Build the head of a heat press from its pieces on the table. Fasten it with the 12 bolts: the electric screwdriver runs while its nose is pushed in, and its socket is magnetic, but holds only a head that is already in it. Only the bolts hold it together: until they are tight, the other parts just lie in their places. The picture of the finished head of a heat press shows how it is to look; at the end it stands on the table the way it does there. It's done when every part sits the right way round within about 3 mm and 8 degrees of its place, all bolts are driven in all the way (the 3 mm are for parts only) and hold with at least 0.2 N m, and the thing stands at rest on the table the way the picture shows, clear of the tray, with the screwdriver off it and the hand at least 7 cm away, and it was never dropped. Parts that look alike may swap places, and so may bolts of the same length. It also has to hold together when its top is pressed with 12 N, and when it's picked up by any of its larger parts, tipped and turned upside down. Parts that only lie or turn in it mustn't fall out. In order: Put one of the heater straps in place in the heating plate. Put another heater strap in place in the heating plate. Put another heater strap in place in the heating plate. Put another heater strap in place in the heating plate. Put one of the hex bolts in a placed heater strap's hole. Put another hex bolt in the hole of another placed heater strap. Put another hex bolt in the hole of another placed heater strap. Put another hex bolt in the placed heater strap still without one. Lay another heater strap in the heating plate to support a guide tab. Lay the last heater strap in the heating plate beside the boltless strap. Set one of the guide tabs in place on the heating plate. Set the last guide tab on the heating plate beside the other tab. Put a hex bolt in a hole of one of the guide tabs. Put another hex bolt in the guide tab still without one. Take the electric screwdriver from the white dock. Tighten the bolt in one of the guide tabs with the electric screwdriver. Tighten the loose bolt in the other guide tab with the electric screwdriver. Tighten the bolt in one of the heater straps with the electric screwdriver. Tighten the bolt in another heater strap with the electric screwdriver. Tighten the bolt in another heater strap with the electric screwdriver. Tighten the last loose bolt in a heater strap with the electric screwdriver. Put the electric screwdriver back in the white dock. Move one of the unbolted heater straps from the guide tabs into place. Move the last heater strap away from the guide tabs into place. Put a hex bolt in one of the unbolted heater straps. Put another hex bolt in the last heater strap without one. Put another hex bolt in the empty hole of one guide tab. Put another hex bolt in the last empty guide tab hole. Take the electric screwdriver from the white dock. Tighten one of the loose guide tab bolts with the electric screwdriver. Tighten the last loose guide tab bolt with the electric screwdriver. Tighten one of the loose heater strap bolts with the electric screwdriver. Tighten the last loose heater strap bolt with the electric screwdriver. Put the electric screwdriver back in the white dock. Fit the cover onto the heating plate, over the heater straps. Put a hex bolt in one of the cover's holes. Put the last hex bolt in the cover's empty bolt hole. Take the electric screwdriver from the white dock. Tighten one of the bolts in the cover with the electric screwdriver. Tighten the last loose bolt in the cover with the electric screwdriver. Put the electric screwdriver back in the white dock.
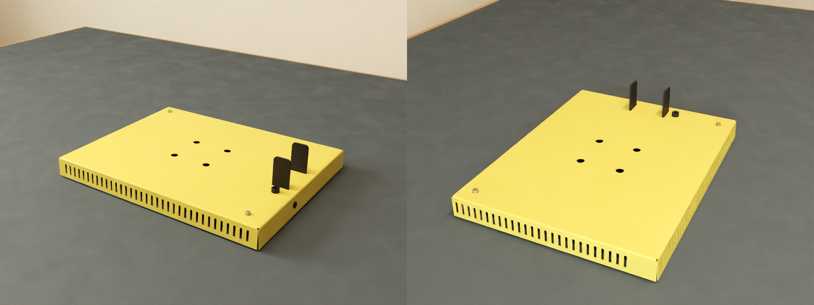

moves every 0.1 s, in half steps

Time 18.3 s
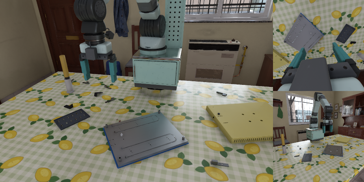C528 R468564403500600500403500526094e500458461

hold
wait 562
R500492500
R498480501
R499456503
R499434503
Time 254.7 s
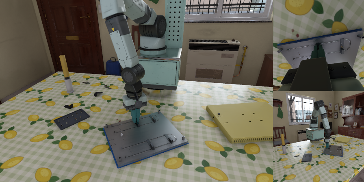C528 R497624420500600500593500537004e479489441

hold
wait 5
R500502500500500500515
R500502500500500500506
hold
hold
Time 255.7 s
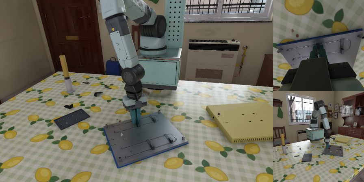C528 R497625420500600500593499537010e479489441

hold
hold
hold
hold
hold
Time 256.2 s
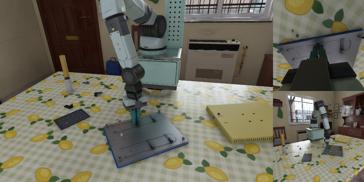C528 R497625420500600500593500537010e479489441

hold
hold
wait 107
R500496500
R500492500
R500484500
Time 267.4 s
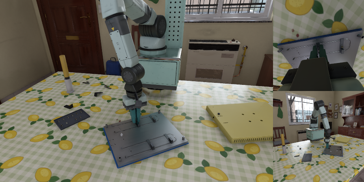C528 R497624420500600500593500537010e479489441

R501476502
R494466501500506500500
R483460497499516503515
R463458496499536503500
R444456496499556503500
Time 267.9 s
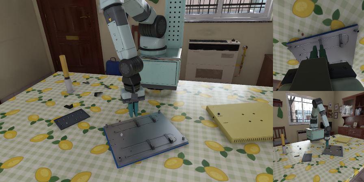C528 R493615420499600500597501525011e477482448

R425460498500574504500
R415468500500588504500
R408478504500594504500
R406484509498594505500
R404492514499596507500
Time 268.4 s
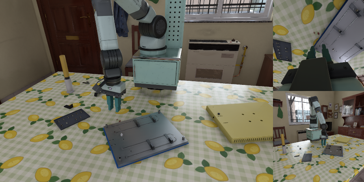C528 R474608420496600501591504459025e472477458

R404498521499596507500
R403504528499594507500
R402506535497594508500
R402510541498594510500
R404514545496596511500
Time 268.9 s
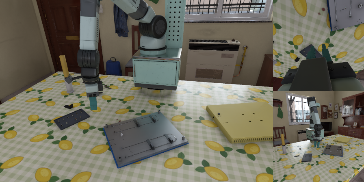C528 R446609428492600505520506402025e467478461

R407520548496594511500
R405530553496594511500
R414536553497586508500
R424544551497580508500
R443540538497560508500
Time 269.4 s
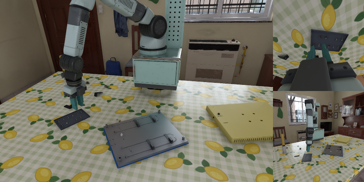C528 R424617441490599509443502418025e459487462

R463534525499538507500
R480526515500520504500
R493520505
R498514501
R500510500500500500500
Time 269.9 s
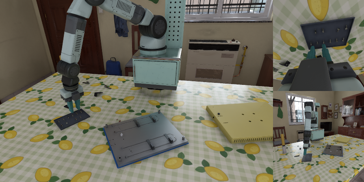C528 R419623445489599511429500429025e457493460

hold
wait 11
R500500500500500500488
R500502500
R500506500
R503510501500502500500
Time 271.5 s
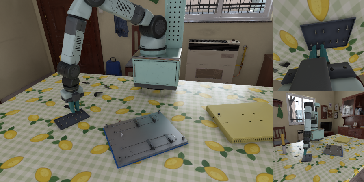C528 R419624445489599511429500430013e456493460

R503512503
R503514503500502500500
R501514502
R500510500
R497508499
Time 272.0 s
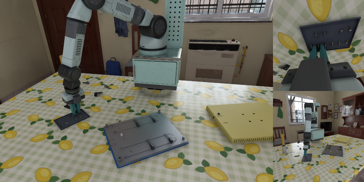C528 R420627445489599511428500431013e456496459

R497506499
R498506501
R498506501500500500486
hold
hold
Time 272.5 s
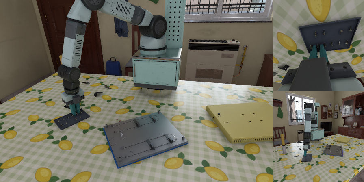C528 R419628445490599511428500430012e455496459

hold
R501506502
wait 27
R501504502
R501500502
R501496502
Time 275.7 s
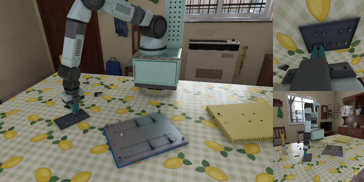C528 R419628445489599511428500431006e455496459

R503488501500502500500
R508480494501506502500
R518472486499512503500
R533466477499522507500
R546460471500532509500
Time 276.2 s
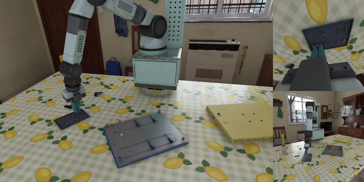C528 R422623443489599511424498435006e461491456

R559458465499538512500
R570458465497544512500
R573464468496546515500
R575470467494548516500
R576476469491548515500
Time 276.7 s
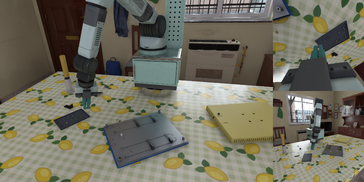C528 R438613435482597514406487467006e483482443

R575480471488546512500
R577484470476544506500
R579486472462544499500
R575492476450540487500
R571494477442536478500
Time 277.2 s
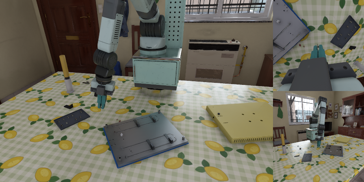C528 R460609427482598497403483514006e494474445

R563492479441532471500
R557490481444528468500e364502608
R553490481448524466500e377524598
R561492484448524457500e376548596
R570490484447524445500e359580617
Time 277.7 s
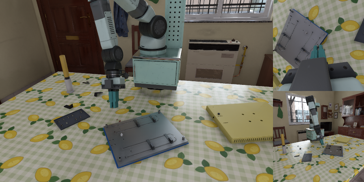C528 R475607422502589455411522539006e464476469

R576486488447524434500
R575484491452522425500
R575482495461518421500
R575484502483514418500
R577488510506508414500
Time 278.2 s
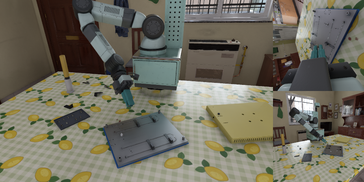C528 R495604421537556426453580537006e434513507

R575496517533500416500
R574504524552494420500
R572510529568488426500
R569514533575486432500
R567520538582486438500
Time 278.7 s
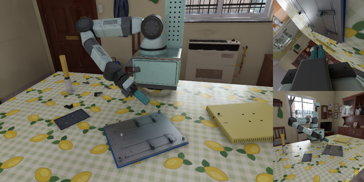C528 R513605427575546452506567574006e432537515

R562524541583486446500e501528423
R555526539578486454500
R546526534570486465500
R532526523550488476500
R516526512531492486500
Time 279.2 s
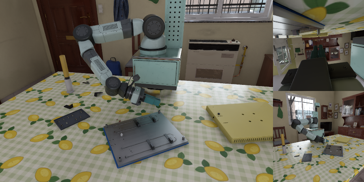C528 R526611436594533488510507599006e433544496

R507522506515496494500
R503518503
R501512502
hold
R497502499
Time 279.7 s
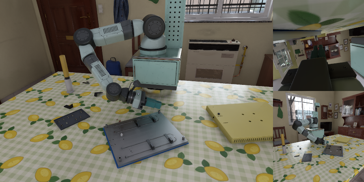C528 R527615437595530492508500600006e434547493

hold
hold
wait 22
R502502499
R502504499
R502508499
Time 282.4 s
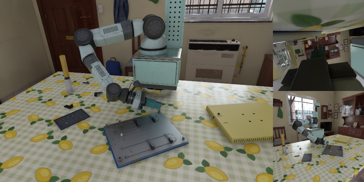C528 R527616437595530492509500600006e434547493

R502510499
R504512500
R503512501
R500510500
R499506498
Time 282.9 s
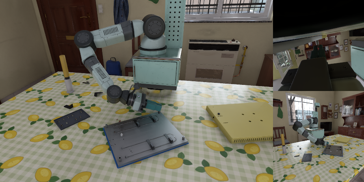C528 R528618437595530492509500600006e434549492

hold
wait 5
R500500500500500500514
R500500500500500500507
hold
hold
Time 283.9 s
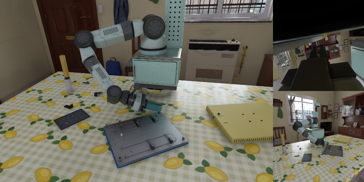C528 R528618436595530492509500600013e434549492

hold
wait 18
R500498500
R500494500
R500490500
R500488500502502504500
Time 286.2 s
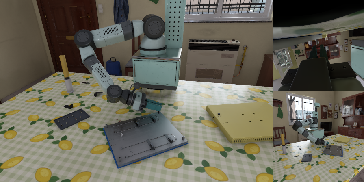C528 R528617436595531492509500600013e434549492

R500488500509504509500
R501488502518506516504e498444477
R501494502531512530500
R499500503542520545500
R497504503549530557497
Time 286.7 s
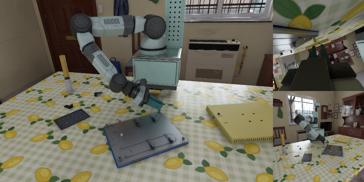C528 R528616437586551492519483597017e435529482

R495506504552538562500
R494506507549544566500
R492506506543548566500
R491502504534550566500
R491500504526552565500
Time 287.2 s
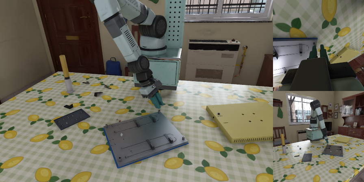C528 R527617438541591496567472568014e470489448

R490500502519548557500e690432431
R493500503514542551500
R495502504508532538500
R499504503505522526500
R498508501504512514500
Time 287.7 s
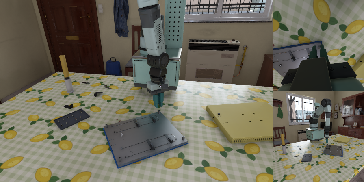C528 R525617439501600500593499538014e509478436

R500508500
R498508501
hold
hold
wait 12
R500502500
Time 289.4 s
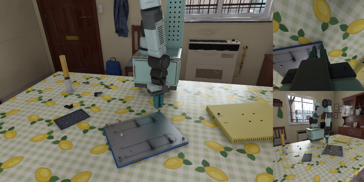C528 R525619439501600500593499537014e511480435

hold
hold
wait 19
R500502500
R502506499500500500497
R502508499500500500507
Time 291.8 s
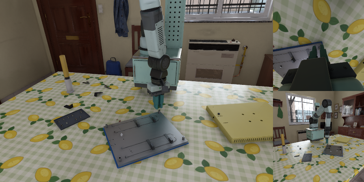C528 R525619439501600500593499537014e510480434

R502510499
R502510499
R502508499
R501506497
hold
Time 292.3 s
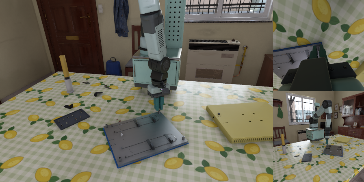C528 R525622439501600500593499537011e510483433

hold
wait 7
R500500500500500500497
R500500500500500500508
hold
R500500500500500500497
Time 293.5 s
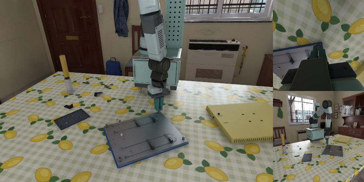C528 R525622439501600500593499537009e510483433

R500500500500500500497
hold
hold
hold
hold
